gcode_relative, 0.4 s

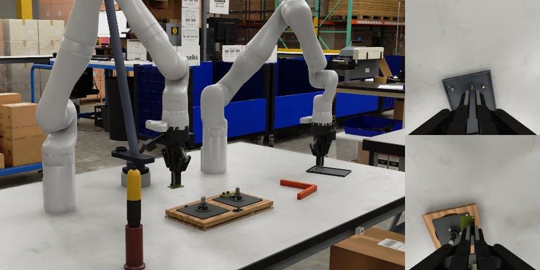R 345 -129 880, 0 2 -100, -98 22 0, 5. L 323 640 803, 0 0 -100, -5 100 0, 9. Camera 1469 -1156 1275, -69 70 -18, 71 71 1

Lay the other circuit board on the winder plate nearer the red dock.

T1 G91 G1 X12.7 Y43.8 Z-30.6 A0.1 B-0.3 C10.0 S0.0
T2 G91 G1 X0.0 Y0.0 Z0.0 A0.0 B0.0 C0.0 S10.0
